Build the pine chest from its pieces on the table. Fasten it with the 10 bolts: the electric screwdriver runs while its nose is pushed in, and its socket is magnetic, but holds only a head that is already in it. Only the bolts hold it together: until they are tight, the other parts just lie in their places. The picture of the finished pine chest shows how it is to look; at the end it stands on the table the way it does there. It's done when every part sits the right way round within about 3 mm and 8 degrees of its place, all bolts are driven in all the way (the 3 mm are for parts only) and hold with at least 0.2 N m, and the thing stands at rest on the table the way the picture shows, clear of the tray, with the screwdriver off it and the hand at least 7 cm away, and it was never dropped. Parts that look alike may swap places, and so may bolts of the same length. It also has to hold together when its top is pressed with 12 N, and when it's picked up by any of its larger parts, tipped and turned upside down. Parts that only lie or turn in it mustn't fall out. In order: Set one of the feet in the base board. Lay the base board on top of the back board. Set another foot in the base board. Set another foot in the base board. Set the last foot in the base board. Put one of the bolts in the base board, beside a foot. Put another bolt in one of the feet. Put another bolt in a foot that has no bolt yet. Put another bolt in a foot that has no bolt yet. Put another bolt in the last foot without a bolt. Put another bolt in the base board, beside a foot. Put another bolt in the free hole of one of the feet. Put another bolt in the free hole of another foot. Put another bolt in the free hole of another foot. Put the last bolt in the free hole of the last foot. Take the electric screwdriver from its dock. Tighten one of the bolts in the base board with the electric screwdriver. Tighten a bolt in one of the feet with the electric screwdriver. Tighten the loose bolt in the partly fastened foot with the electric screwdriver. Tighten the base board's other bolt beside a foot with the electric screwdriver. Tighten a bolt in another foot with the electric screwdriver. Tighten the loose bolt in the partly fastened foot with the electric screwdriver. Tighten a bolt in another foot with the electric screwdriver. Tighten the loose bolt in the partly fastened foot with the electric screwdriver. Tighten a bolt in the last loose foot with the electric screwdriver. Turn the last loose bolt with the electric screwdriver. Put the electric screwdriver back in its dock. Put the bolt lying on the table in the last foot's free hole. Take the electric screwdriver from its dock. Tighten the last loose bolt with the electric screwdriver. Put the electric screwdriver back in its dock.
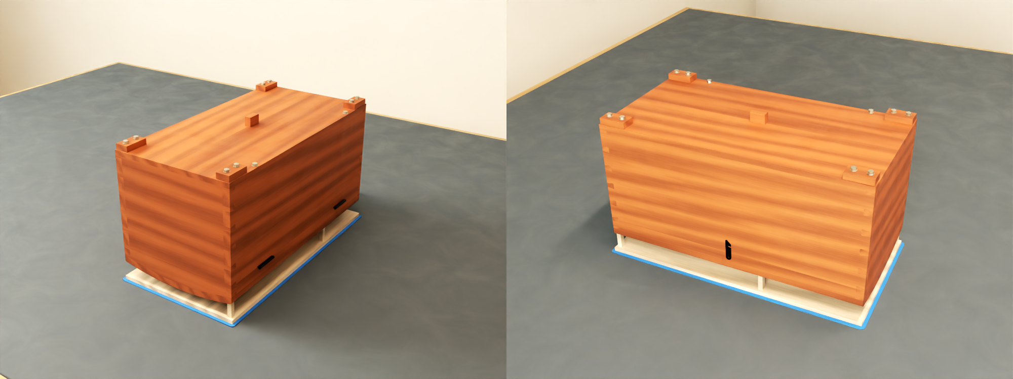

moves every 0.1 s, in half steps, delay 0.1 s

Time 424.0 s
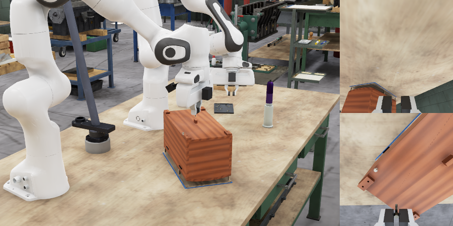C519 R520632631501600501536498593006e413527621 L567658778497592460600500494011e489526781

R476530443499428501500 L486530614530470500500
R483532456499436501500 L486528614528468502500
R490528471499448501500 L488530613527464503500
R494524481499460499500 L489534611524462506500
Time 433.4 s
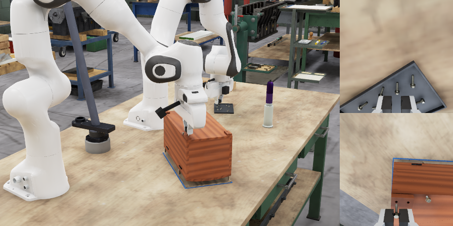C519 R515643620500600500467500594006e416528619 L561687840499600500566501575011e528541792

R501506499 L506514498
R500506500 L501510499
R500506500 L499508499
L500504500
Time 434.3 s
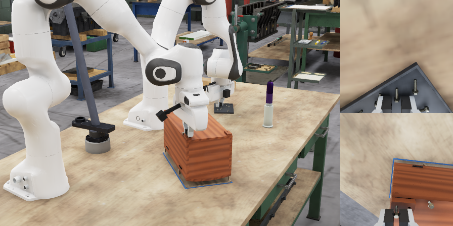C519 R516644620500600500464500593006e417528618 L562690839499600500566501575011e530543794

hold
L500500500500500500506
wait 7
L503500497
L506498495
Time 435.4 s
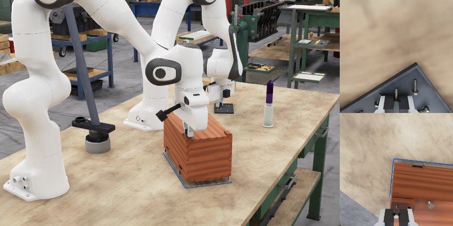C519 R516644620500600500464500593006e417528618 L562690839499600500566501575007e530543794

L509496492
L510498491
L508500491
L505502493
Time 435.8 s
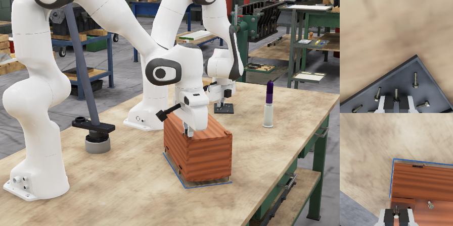C519 R516644620500600500464500593006e417528618 L564689837499600500566501575007e531543792

hold
L503502500
hold
L500500500
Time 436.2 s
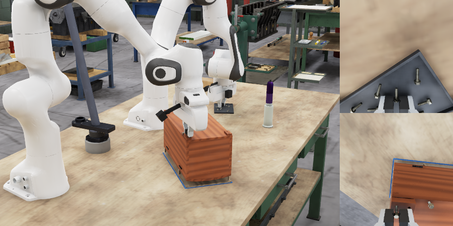C519 R516644620500600500464500593006e417528618 L564690837499600500566501575007e531543792

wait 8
L500500500500500500515
L500500500500500500504
hold
hold
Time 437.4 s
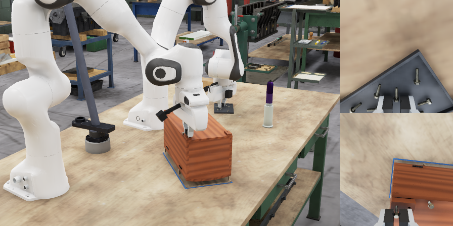C519 R516644620500600500464500593006e417528618 L564690837499600500566501575011e531543792

R500502503
R500504503
hold
R500504500
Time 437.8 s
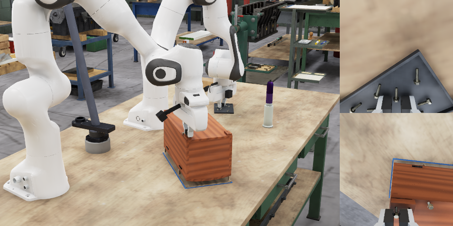C519 R515645620500600500464500593006e417528618 L564690837499600500566501575011e531543792

R500506500
L500498500
R500502500 L500494500
L499488501
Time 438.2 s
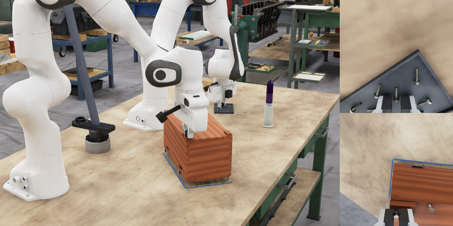C519 R515646620500600500464500593006e418528618 L564689837499600500566501575011e531543792

R501500501 L497484503500500500503
L496482504
R499502501 L496482504
R499502499 L497482503500500500495
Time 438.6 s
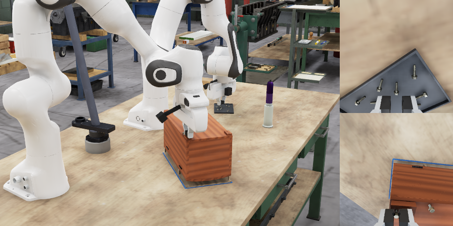C519 R515646620500600500464500593006e418528618 L563686837500600500566500575014e527540790

L497486503
R500500497 L497492503
R501500499 L497496503
R503502500 L499500501
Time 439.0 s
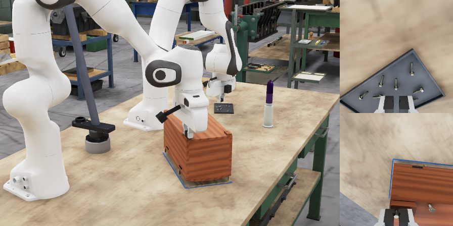C519 R516646620500600501464499593006e418528618 L563683838499600500566501575007e526539790

hold
R501502501 L500502500
hold
R500502500
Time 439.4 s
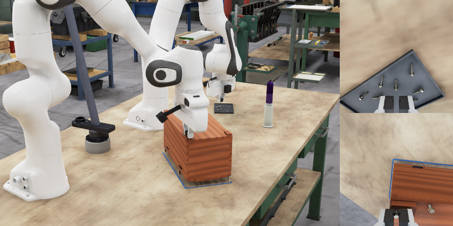C519 R516646620500600500464500593006e418528618 L563684838499600500566501575007e526539790

hold
hold
hold
hold
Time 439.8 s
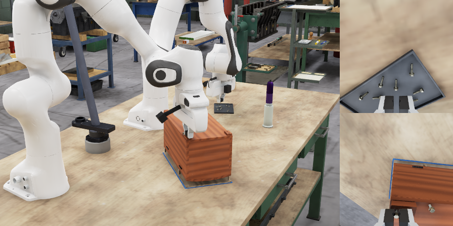C519 R516646620500600501464500593006e418528618 L563684838499600500566501575007e526539790

hold
hold
hold
hold
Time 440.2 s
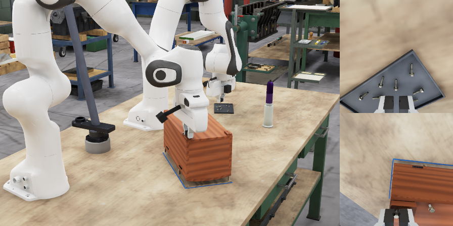C519 R516646620500600501464500593006e418528618 L563684838499600500566501575007e526539790

hold
hold
hold
hold
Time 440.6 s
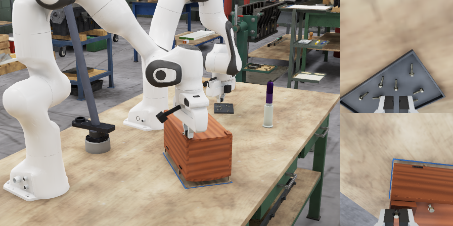C519 R516646620500600500464500593006e418528618 L563684838499600500566501575007e526539790

hold
hold
hold
hold
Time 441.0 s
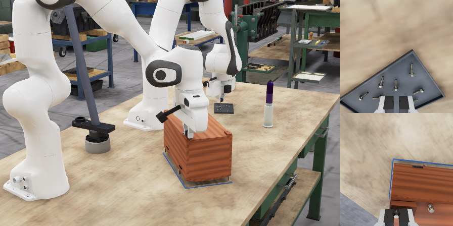C519 R516646620500600500464500593006e418528618 L563684838499600500566501575007e526539790

hold
hold
hold
hold
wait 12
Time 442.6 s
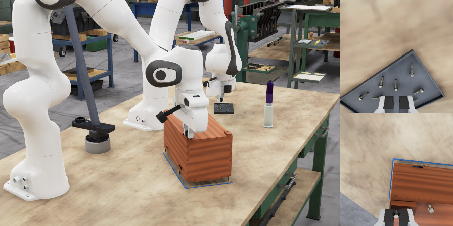C519 R516646620500600500464500593006e418528618 L563684838499600500566501575007e526539790

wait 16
R500502500500504500500 L500502500
R500502500500520500500 L499506501
R500502500500542500500 L496510504500502500500
R500502500500570500500 L493516507
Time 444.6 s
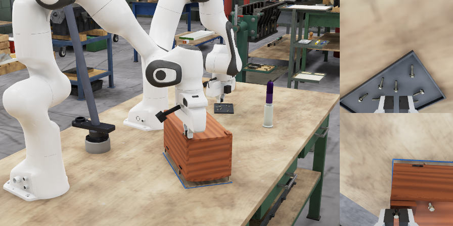C519 R516646620500600500479500598006e418528618 L562685838499600500567501575007e527540791

R500502500500592500500 L491520508500502500500
R500502500500602500500 L493520507500502500500
R500502500500604500500 L494516505
R500502500500606500500 L497512503
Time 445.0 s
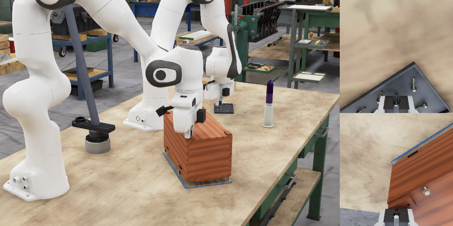C519 R515646620500600500549500587006e418528618 L561689840499600500568501574007e529542794

R500502500500606500500 L499508501
R500502500500606500500 L501504501
R500502500500604500500
R500502500500604500500
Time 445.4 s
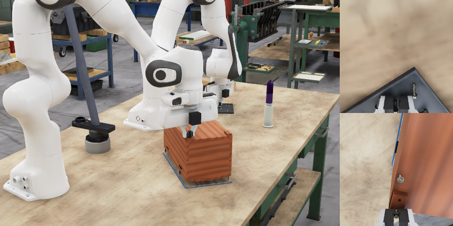C519 R515646620500600500596500526006e418528618 L561690840499600500568501574007e530543795

R500502500499606499500
R499502499499606499500
R499502499500606500500
R499502499501606501500
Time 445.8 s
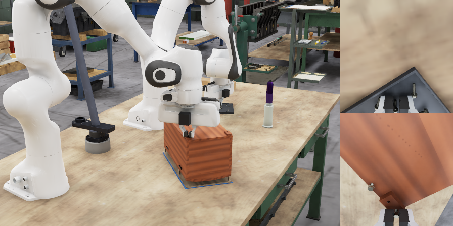C519 R515646620501600500587499450006e417528618 L561690840499600500568501574007e530543795

R499502499500606500500
R499502499500604500500
R499502499500604500500
R499502501500606500500
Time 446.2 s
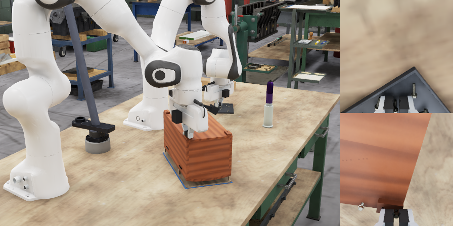C519 R515646620501600500526500403006e417528618 L561690840499600500568501574007e530543795

R499502501499606501500
R499502501501604501500
R500502500501604501500
R500502500500604500500
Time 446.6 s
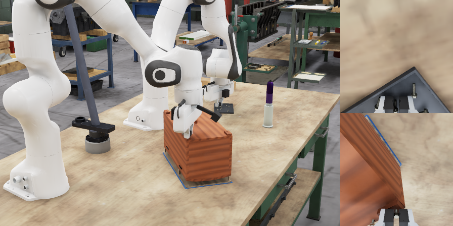C519 R515646620500600500449500414006e417528618 L561690840499600500568501574007e530543795

R501502501500604500500
R501502501500606500500
R500502500500606500500
R500502500501602499500
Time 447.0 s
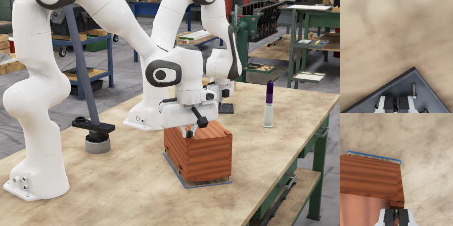C519 R515646620499600500403499476006e418528618 L561690840499600500568501574007e530543795

R500502500501592499500
R500502500500570500500
R500502500500546500500
R500500500500522500500
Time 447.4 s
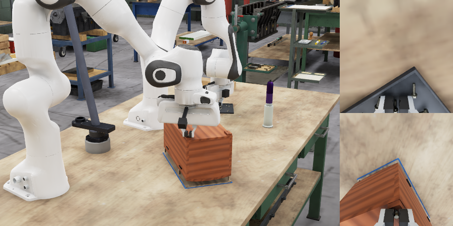C519 R515646620500600500404500529006e418528618 L561690840499600500568501574007e530543795

R500500500500506500515
R500500500500500500505
R500500500500498500500
hold
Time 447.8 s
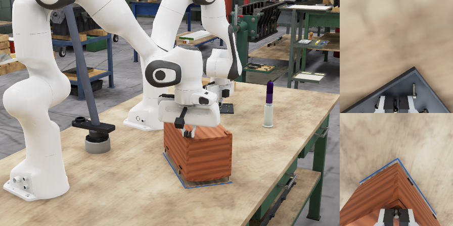C519 R515646620500600500405500532011e418528618 L561690840499600500568501574007e530543795

R501498501
R501494501
R500490500
R500484500
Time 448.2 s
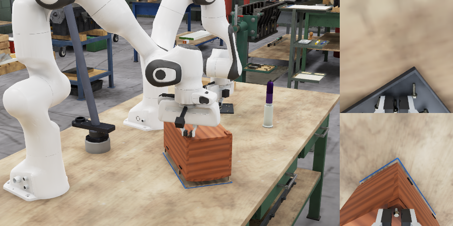C519 R515645620500600500405500532011e417528618 L561690840499600500568501574007e530543795

R500480500
R500482500
R501488499
hold
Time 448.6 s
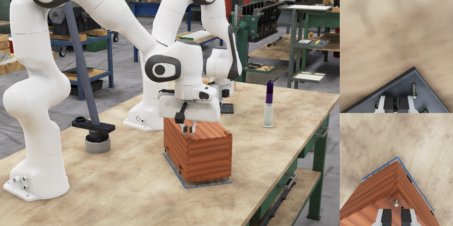C519 R515641620500600500405500532011e415528619 L561690840499600500568501574007e530543795

hold
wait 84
L499502499
hold
L499502499500500500494
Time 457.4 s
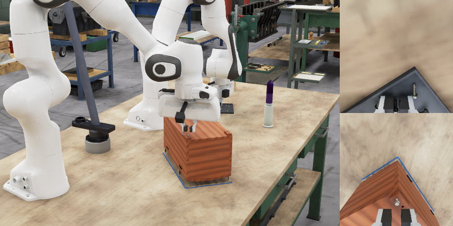C519 R515641620500600500405500532011e415528619 L561690840499600500568501574007e530543795

L500500500
hold
hold
hold
hold
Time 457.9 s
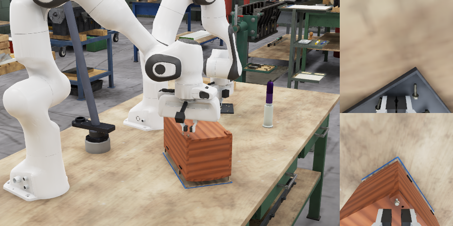C519 R515641620500600500405500532011e415528619 L561690840499600500568501574002e530543795

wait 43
R499498501500496500500 L500498500
R499496501500490500500 L500494500
R501492504500478500500 L501486499500506500500
R502490509500466500500 L502480496499512499500
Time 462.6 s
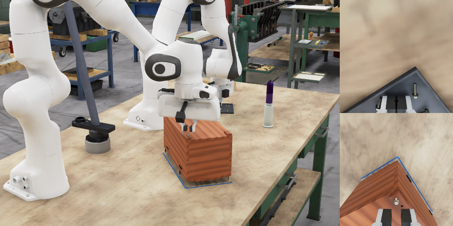C519 R515641621500600500404500526011e414528619 L561689840499600500568501573002e529542794

R505484514500454500500 L502472485499520499500
R506480519500442500500 L500464473497528497500
R510474529500430500500 L504454456496540496500
R513472539500422500500 L506450441492546494500
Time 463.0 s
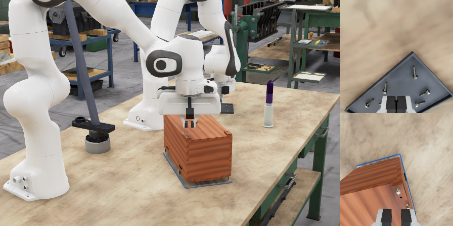C519 R516637624500600500401500489011e413527620 L561683836501600498580500560002e520536791

R521468548500418500500 L510450424488550495500
R526468557500416500500 L511454410485550495500
R537470566500416500500 L512456399483546496500
R544472571500416500500 L510460394482542498500
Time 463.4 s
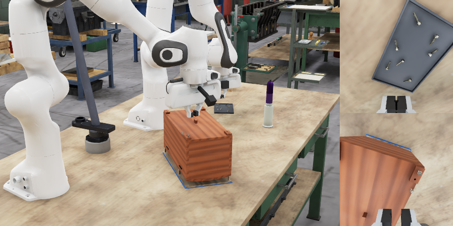C519 R521630635500600500426500433011e415528621 L563672819503599489596500528002e505529785

R550474574500418500500 L511464392479536497500
R557474576500420500500 L511468392477532499500
R562478579500422500500e566522487 L511470392476530500500
R568480579501424499500 L512470390474528501500
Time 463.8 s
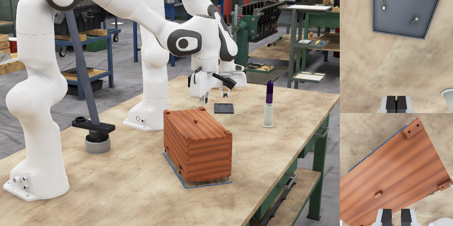C519 R532625650499600499478499402011e427531619 L565665796500597475600500502002e495527780

R573484577501426499500 L512470390473524503500
R578490575501426499500 L512472387473524503500
R579498574501426499500 L512472387473522503500
R581502573501426499500 L514472386473520505500
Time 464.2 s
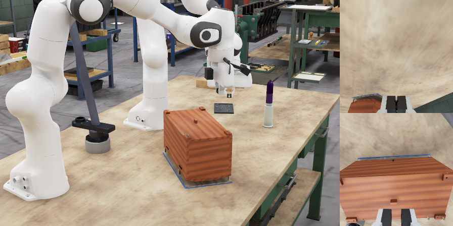C519 R548622666500600500534500406011e445541618 L567659773493591459599500483002e492526777

R578508564500426500500 L515472388470518508500
R575512557500430500500 L512476387468518509500
R564514550501438499500 L511474386468518509500
R554516540500448497500 L511472386468516509500
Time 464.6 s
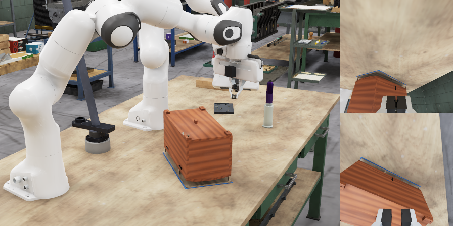C519 R564623679499600500577500437011e462557623 L569654750482581444595501469002e497527775

R541516528500460497500 L511472389467514511500
R529516520500472497500 L511472389467514514500
R516512509500484497500 L511470389464512516500
R507508505 L511470389462512518500
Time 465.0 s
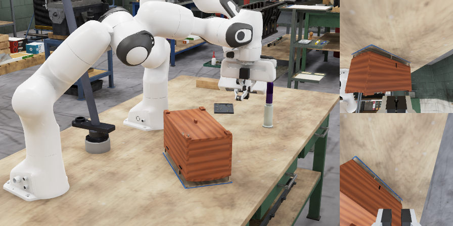C519 R572626685500600500592500460011e467566627 L571648726468565431591500459002e506529771

R501504501500500500500 L511470389461510519500
L509468390459508520500
R500502500500500500500 L509470396462506520500
L508474407465504518500
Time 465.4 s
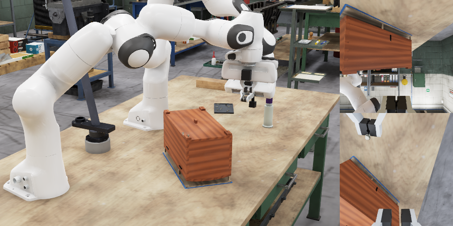C519 R573627685500600500592500461011e468567627 L573641703455540420587500452002e518534765

L505478421469502517500
L502482436475500514500
L501488453482500510500
L499494469490500506500
